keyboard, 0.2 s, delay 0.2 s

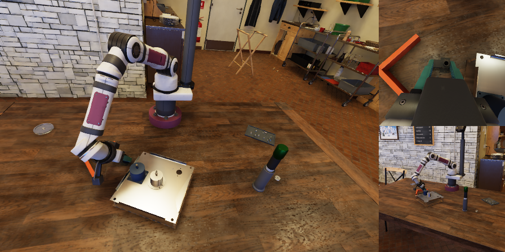R -200 550 449, 10 82 56, 99 0 -17, 41. Camera 1329, 7 62 78, 99 -11 0

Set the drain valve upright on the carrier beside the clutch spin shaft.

> d3 r20 s3 x10
